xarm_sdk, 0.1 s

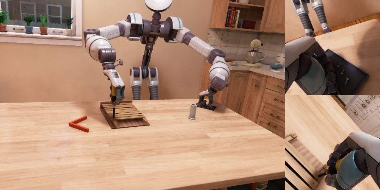R 886 -484 142, -8 -9 -99, 94 33 -11, 20, tips 22 38 153, 34 78 154, 9 80 154. L 668 254 2, -5 17 -98, 96 29 0, 0, tips 24 -49 133, 28 -67 136, 9 -55 93. Base. Camera 2050 -702 539, -91 30 -29, 29 96 8
right.set_servo_cartesian([886.1, -483.8, 142.0, -173.6, 3.5, 109.5])
right.set_gripper_position(146)
right.move_thumb(22.2, 38.3, 152.6)
right.move_index(33.9, 78.1, 154.3)
right.move_middle(9.2, 80.3, 153.7)
left.set_servo_cartesian([668.4, 254.2, 1.6, 179.9, -10.0, 106.8])
left.set_gripper_position(0)
left.move_thumb(24.2, -48.9, 133.0)
left.move_index(27.5, -66.5, 135.5)
left.move_middle(8.8, -54.5, 92.5)
base.move(0.0, 0.0, 0.0)

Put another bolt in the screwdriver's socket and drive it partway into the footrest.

right.set_servo_cartesian([886.1, -483.6, 143.0, -173.7, 3.5, 109.5])
right.set_gripper_position(39)
right.move_thumb(22.3, 62.3, 144.6)
right.move_index(31.8, 69.9, 152.4)
right.move_middle(8.6, 66.7, 148.1)
left.set_servo_cartesian([668.3, 254.5, 1.1, 179.8, -10.0, 106.8])
left.move_thumb(25.2, -52.0, 131.2)
left.move_index(28.5, -61.7, 133.7)
left.move_middle(8.8, -53.6, 89.0)
